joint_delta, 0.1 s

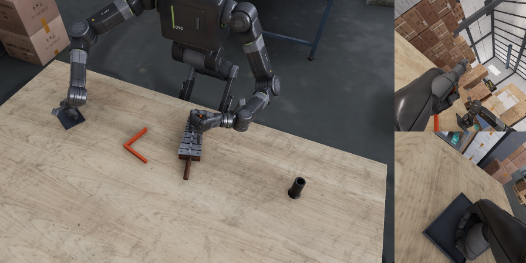R joints 69 40 -87 69 -128 100 -42, 507 -398 0, -1 -1 -100, -27 -96 1, 0, tips 17 39 106, 19 52 108, 7 44 65, -10 42 57, -22 41 52. L joints 6 31 -2 103 124 -47 10, 445 161 236, -8 -98 17, -99 6 -10, 0, tips 68 -94 79, 22 -33 69, 5 -29 60, -12 -28 58, -29 -50 72. Torso joints 282. Base. Camera 1167 517 1083, -58 -25 -77, -40 91 1

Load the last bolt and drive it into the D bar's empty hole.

R499499499497499496499500t501500500i500499500m500500500r500499501l501499501 L500502499501499501501500t496498500i501498495m500496498r500497496l500500499 B500500500
